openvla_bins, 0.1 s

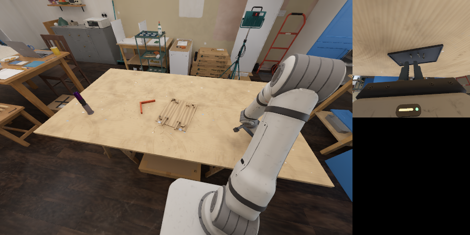R 515 84 777, 61 38 69, -29 -71 64, 12. Base. Head 10 48. Camera 675, 0 -67 -74

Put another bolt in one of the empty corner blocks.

128 130 130 129 126 126 27 128 128 128 128 128
